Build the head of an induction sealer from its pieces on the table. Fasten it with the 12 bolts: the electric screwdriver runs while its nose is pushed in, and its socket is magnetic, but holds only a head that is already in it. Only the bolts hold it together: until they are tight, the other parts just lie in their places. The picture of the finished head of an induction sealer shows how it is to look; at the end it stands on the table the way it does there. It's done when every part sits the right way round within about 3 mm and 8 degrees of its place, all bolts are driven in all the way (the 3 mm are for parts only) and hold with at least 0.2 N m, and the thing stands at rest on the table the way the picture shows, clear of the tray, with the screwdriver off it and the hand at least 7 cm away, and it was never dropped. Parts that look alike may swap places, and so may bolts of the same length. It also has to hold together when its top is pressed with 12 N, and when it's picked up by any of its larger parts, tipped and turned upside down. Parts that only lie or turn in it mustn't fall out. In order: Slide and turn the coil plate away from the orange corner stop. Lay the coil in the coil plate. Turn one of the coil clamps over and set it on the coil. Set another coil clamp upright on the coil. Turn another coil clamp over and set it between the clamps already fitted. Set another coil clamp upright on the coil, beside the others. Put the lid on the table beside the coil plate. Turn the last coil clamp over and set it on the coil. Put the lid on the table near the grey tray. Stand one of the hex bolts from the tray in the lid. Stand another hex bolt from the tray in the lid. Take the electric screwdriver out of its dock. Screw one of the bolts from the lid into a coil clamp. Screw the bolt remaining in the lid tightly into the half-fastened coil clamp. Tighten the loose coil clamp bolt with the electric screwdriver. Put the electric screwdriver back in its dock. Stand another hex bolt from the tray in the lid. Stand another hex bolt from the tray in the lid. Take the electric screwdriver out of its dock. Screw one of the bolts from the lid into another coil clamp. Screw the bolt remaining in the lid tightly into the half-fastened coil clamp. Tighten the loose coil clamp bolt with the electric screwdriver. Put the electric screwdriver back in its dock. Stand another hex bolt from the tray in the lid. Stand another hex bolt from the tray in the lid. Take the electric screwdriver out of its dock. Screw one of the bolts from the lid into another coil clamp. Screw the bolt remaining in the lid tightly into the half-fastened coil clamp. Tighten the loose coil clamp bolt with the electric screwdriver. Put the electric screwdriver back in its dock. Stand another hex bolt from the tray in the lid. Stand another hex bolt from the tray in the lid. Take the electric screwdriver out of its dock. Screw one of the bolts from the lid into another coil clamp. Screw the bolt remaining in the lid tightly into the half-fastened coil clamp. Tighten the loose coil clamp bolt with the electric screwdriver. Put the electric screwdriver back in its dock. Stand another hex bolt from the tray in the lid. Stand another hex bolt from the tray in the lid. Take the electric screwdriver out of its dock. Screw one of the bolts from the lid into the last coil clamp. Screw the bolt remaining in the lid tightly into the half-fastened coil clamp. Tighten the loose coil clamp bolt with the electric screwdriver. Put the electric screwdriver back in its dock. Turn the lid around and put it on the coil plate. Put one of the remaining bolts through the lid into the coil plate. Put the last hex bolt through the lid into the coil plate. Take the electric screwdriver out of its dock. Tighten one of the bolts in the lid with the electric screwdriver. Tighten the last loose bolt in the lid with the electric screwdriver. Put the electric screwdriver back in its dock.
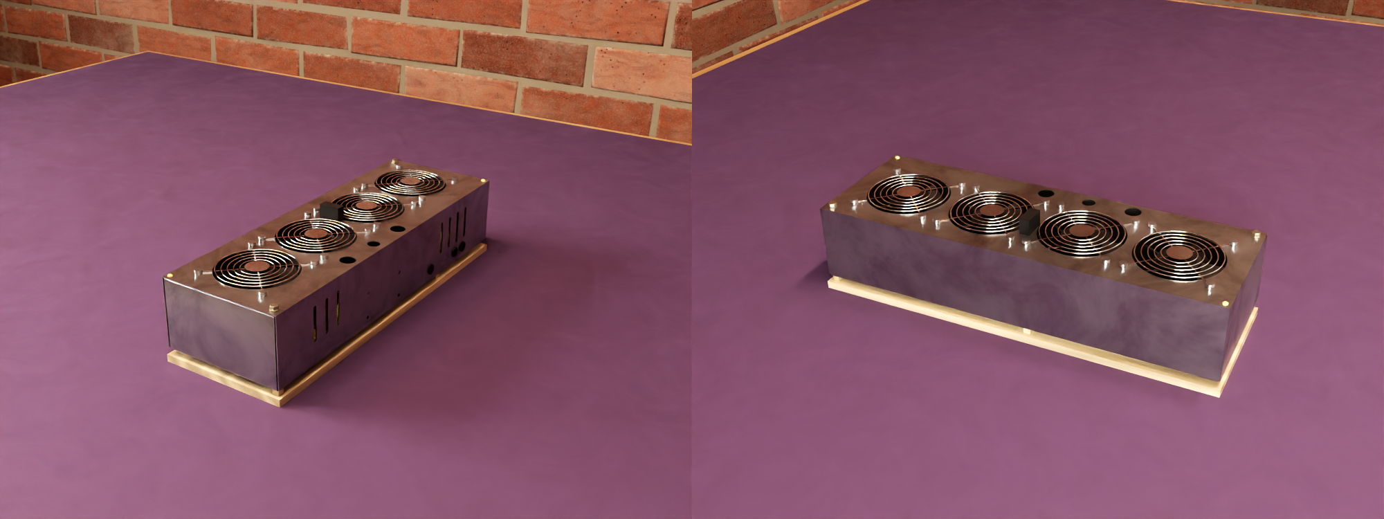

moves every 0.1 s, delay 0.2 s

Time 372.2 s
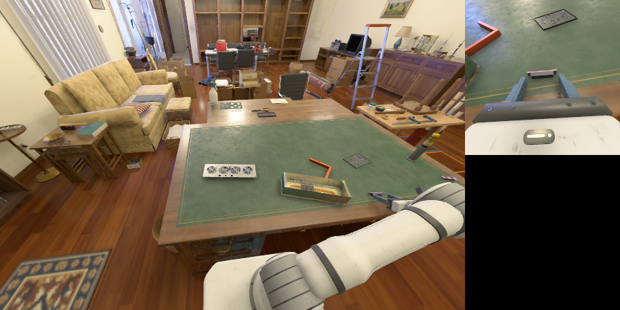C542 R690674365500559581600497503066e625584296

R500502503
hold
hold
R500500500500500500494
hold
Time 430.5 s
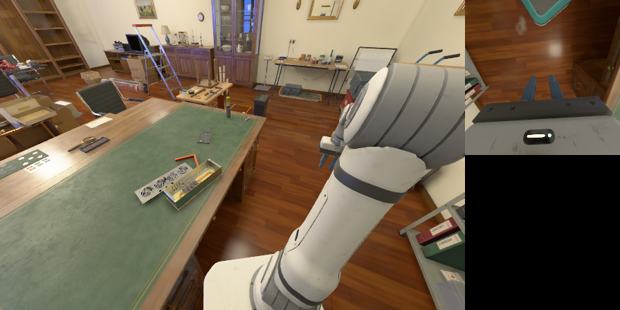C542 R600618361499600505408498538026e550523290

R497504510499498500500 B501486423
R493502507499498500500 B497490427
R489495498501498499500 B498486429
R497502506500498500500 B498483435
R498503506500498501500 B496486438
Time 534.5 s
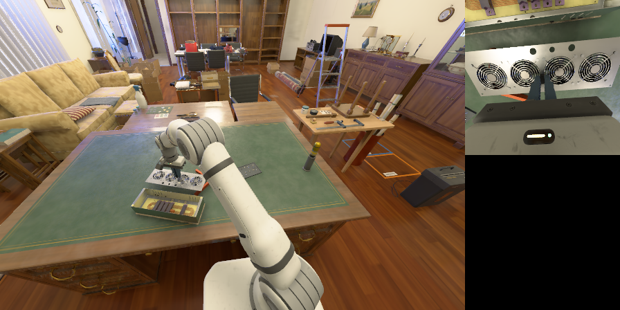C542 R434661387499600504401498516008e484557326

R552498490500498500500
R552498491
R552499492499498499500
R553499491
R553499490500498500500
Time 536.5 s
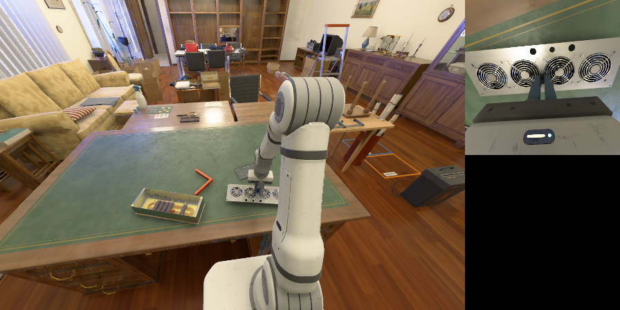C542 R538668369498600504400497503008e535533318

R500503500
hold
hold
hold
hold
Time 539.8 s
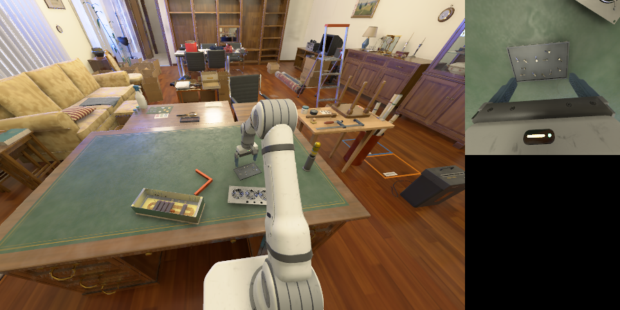C542 R524664417497600502410498456110e529552341

hold
hold
hold
hold
hold
hold
hold
hold
hold
R500500500
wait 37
R500500499500498500460
R499501498500495501460
R498503496500491501460
R496505494501486501460
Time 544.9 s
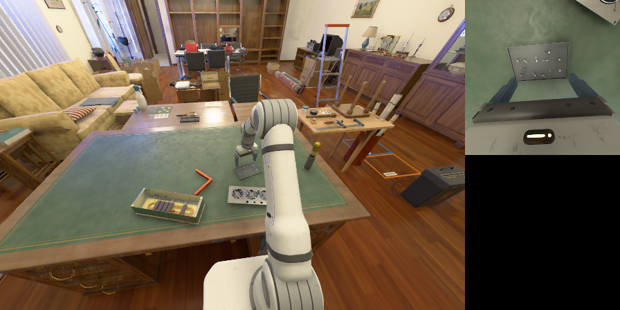C542 R524664417497600502411498454104e528552341

R495506491501481501460
R494507488501476502460
R493507487501473502460
R493508486502472502460
R494508487502474502500
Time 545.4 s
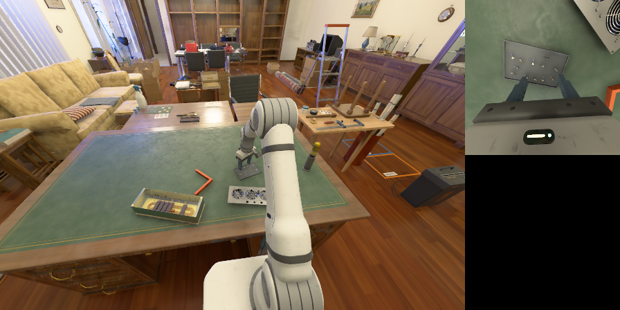C542 R521668412493600502436497423055e528550339

R495507489502478502500
R496505492501483501500
R497503494501488501500
R498501497501493500500
R500501498500497500500
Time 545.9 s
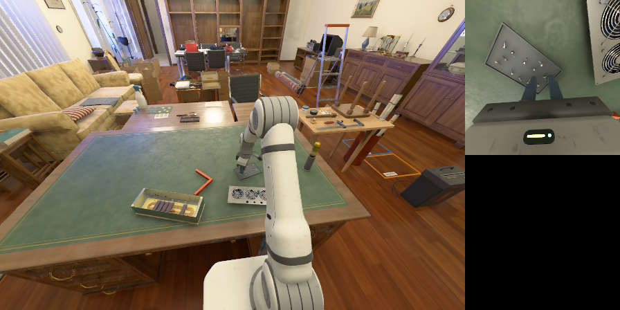C542 R517671408489599502469499405024e527549338

R500500499
hold
hold
hold
hold
hold
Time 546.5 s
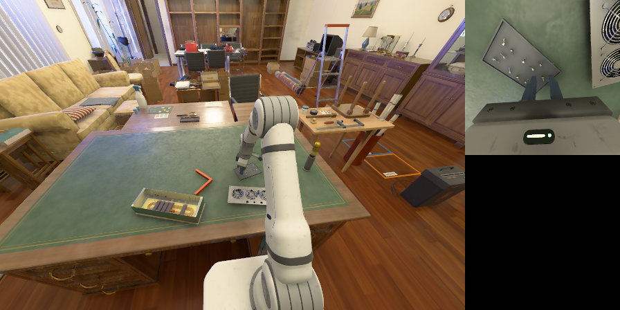C542 R517671407489599502471499404024e527549338

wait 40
R500500500500500500487
R500501500
R500502500
R500504500
R500506499500501500500
R500507499
R500508499500501500500
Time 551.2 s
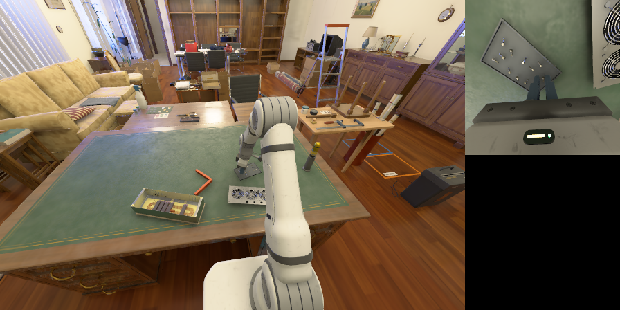C542 R517673407489599502471499404011e527549338

R500507500
R501505501
hold
hold
hold
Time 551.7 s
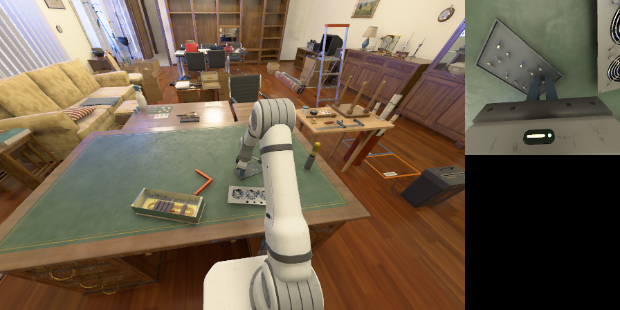C542 R517676407489599502470499405011e527551340

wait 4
R500501499
R500502499
hold
R500502500
R500502500
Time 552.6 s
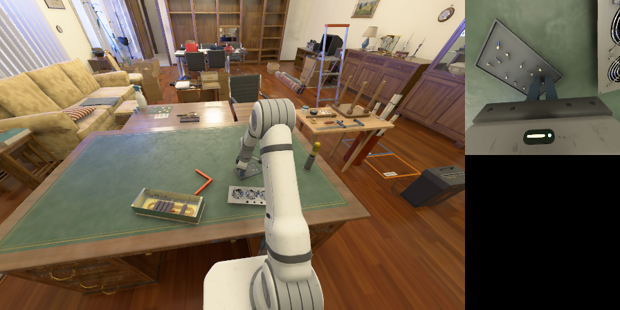C542 R517677407489599502470499405011e527551340

R500502500
R500500500
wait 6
R500500500500500500497
hold
hold
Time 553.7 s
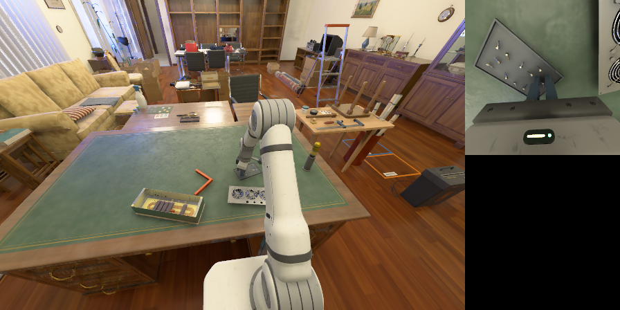C542 R517677407489599502470499405011e527551341

hold
R500500500500500500497
hold
hold
hold
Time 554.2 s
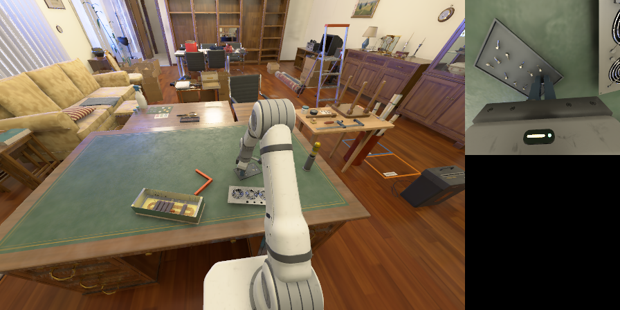C542 R517677407489599502470499405006e527551341

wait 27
R500498500
R500495499
R501490496499502500500
R504487491497506501500
R509485484494511501500
R513486477491516502500
R516487473488521502500
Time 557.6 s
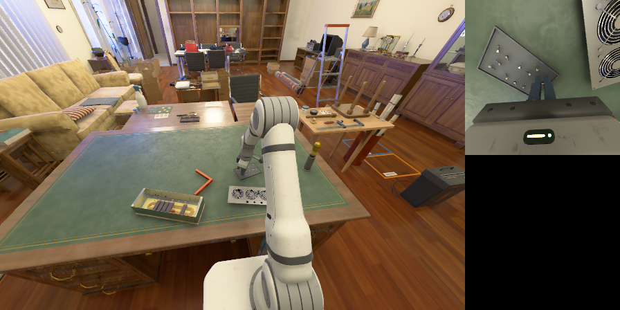C542 R519673405489599499464495407006e528549338

R519490471485525502500
R521492472484527503500
R522494475484527503500
R522495478484527502500
R522495480484527502500
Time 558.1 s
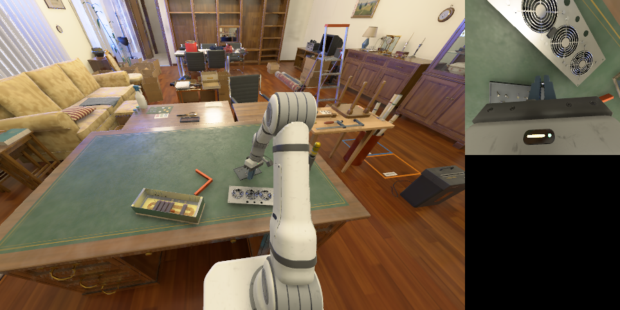C542 R530668390480596482429473435006e535545334

R523495482484527502500
R524496484483526502500
R523496487483526503500
R523496489483526503500
R524497489482526503500
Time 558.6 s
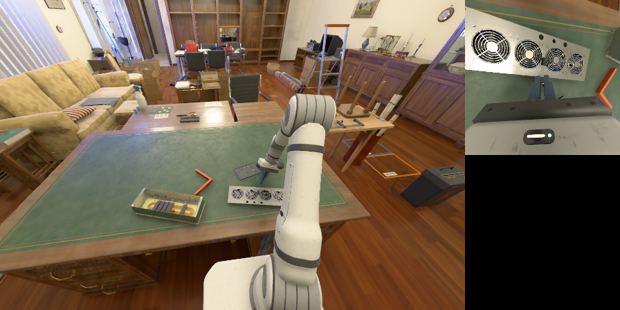C542 R544666378460586467410456493006e550548336

R524498490481525504500
R524498490481524504500
R525497492481524504500
R525498493480524505500
R527499495480523506500
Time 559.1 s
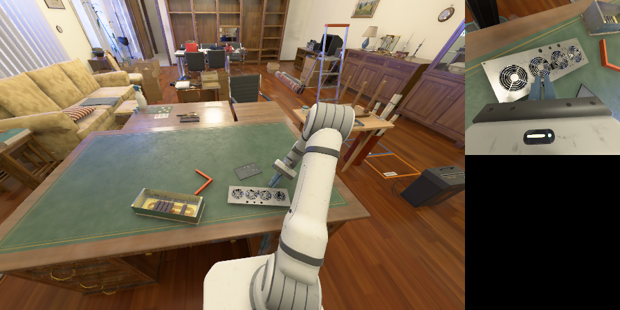C542 R558664371438570464424458550006e566555338

R529500498480523507500
R532500501480522508500
R535502505480521508500
R537505509480519508500
R535507511483516507500
